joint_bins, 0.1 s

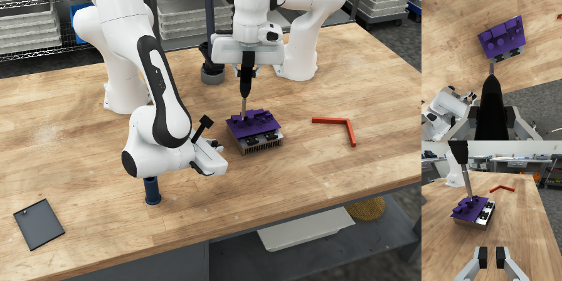R joints -3 29 6 122 65 80 31, 530 -163 140, -30 90 -31, 95 31 -2, 12. L joints 24 -1 24 126 -2 51 29, 427 -38 300, 8 -3 -100, 34 94 0, 34. Camera 1307 -427 917, -70 22 -68, 30 95 0

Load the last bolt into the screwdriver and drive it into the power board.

126 122 123 130 117 128 130 31 131 122 131 136 131 125 132 0
